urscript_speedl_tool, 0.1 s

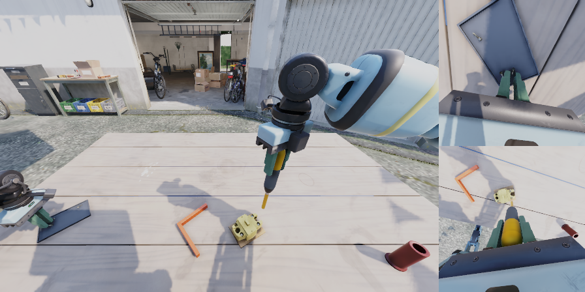R 138 248 275, 0 100 0, 88 0 48, 31. L -635 529 287, 0 100 0, 6 0 -100, 9. Base. Camera 554, 0 56 83, 100 0 0

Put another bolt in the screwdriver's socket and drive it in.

speedl(in_tool([0.000, 0.000, 0.000, 0.00, 0.00, 0.00]), a=5) # right
rq_move(254) # right
speedl(in_tool([0.000, -0.004, 0.016, 0.00, 0.00, 0.00]), a=5) # left
rq_move(233) # left
set_base([0.000, 0.000, 0.00])
